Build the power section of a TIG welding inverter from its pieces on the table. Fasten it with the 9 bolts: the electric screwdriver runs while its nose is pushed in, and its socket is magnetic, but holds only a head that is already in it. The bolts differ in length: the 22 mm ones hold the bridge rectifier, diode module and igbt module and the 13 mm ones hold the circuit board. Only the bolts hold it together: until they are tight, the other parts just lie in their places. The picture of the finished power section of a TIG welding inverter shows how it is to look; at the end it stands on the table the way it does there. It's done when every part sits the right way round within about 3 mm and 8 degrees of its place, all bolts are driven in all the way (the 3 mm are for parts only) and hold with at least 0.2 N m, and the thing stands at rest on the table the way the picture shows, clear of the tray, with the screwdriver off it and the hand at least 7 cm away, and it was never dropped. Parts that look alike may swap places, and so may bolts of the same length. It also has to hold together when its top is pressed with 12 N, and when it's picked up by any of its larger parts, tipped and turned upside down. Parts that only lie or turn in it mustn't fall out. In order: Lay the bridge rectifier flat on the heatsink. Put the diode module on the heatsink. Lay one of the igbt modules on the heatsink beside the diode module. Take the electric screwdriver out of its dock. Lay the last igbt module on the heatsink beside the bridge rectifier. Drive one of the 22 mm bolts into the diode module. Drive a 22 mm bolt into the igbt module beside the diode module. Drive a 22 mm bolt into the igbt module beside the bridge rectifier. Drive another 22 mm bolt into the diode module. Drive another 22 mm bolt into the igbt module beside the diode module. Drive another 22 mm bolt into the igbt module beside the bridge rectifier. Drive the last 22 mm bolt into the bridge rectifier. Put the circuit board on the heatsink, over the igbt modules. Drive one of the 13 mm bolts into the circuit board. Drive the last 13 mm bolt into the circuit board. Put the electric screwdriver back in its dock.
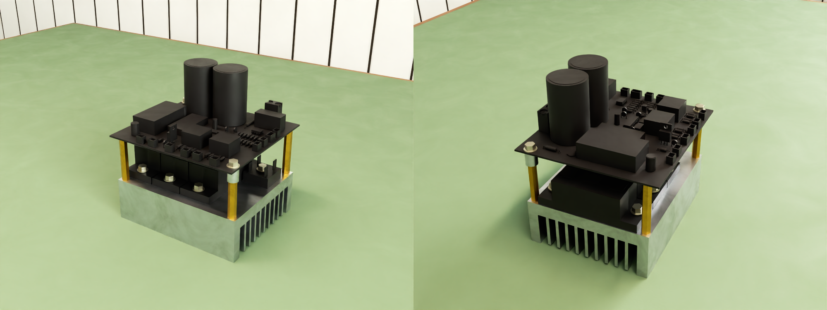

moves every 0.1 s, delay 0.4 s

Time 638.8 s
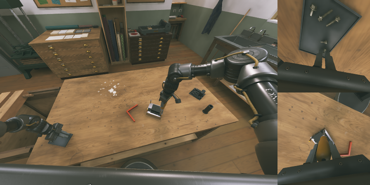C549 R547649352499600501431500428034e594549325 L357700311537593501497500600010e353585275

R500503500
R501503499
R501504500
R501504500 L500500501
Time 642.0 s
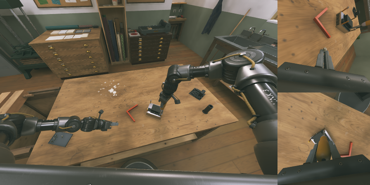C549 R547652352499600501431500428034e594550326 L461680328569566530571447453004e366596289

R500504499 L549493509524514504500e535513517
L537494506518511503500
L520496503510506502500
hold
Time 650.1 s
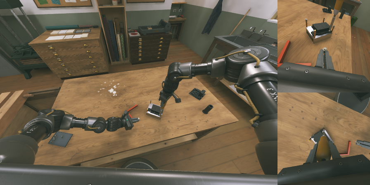C549 R546647351499600501431500428034e593547325 L500676334577551538544500410004e391610302

R446477480500500500500
R448478482e455486501
R451479484
R458480485
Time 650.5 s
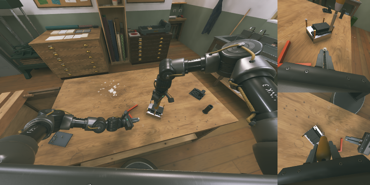C549 R531639345499600501431500428034e583542327 L500676334577551538544500410004e391610302

R468482487
R478488490
R487494494
hold
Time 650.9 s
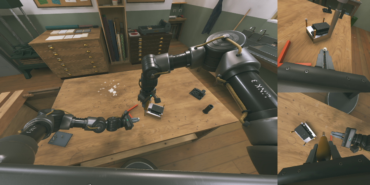C549 R510630338499600501431500428034e566537328 L500675334577551538544500410004e391610302

hold
hold
hold
hold
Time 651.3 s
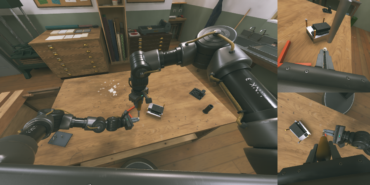C549 R500625334499600501431500428034e557534327 L500675334577551538544500410004e391610302

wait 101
R500501500
R500505500
R500510500
R500514501
R501513501
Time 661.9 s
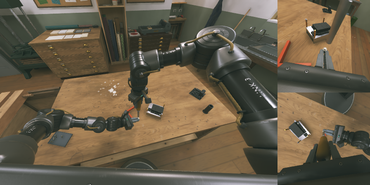C549 R500625334499600501431500428034e557534327 L500675334577551538544500410004e391609302

R501509500
R501506499
R500505499 L500499499
R500504500500499500500
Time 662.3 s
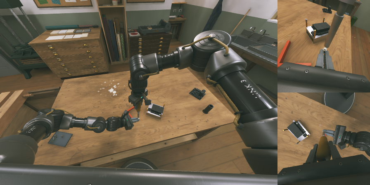C549 R500630334499600501431500428034e557537328 L500675334577551538544500410004e391609302

R500502500500497500500
R501501501501492500500e498496500
R501500500501484500500
R501500500500478500500
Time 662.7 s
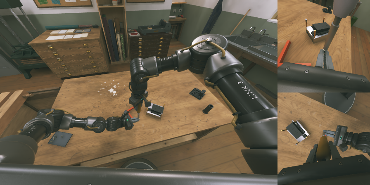C549 R500632334499600501431500428034e557540328 L500675334577551538544500410004e391610302

R500501499500475500500
R500500500500474500500
R499500500501474500500
R500500499501474500500e497493498
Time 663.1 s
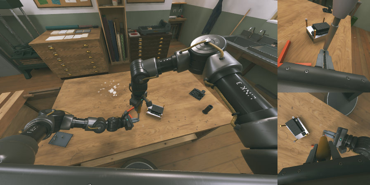C549 R500634335499600501442500418034e556540328 L500677334577552538544500410004e391610302

R500500498501474500500
R500500498500474500500
R500498499500474500500
R500498499500475500500e497491498
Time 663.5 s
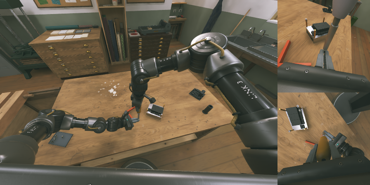C549 R500634334499600500474500403034e556539328 L500677334577552538544500410004e391610302

R501498500500475500500
R501498500500475500500
R501499499500477500500
R500499499500483499500
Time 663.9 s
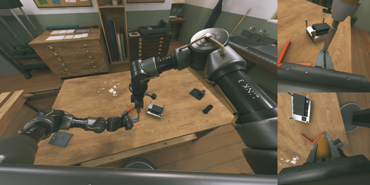C549 R500634334499600501510501401034e555536327 L500676334577551538544500410004e391610302

R500499500500490499500
L500500500500501500500
R500500500500499500500
hold
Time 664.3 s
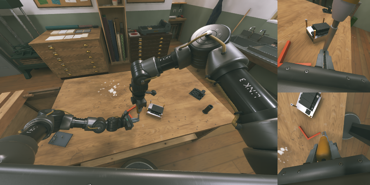C549 R500634334498600500541501409034e554534327 L500676334577551538544500410001e391610302

hold
R500499499
hold
hold
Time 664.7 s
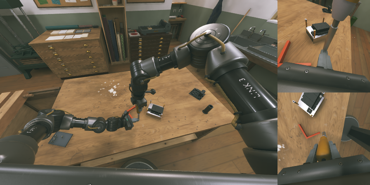C549 R500634334499600500547500412034e553533327 L500676334577551538544500410000e391610302

hold
hold
hold
hold
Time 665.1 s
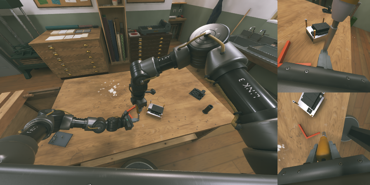C549 R500634334499600500547500412034e553533327 L500676334577551538544500410000e391610302

R500500500
R500499500
hold
hold
